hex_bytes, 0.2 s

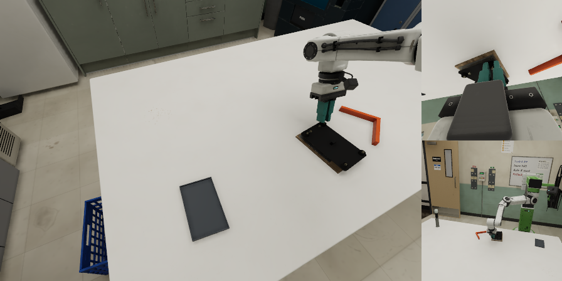R 391 460 459, 12 91 -40, 96 -1 29, 11. Base. Head -25 52. Camera 505, 0 79 62, 100 0 0

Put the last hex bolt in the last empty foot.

8247F2791800800800E1A800800800800800
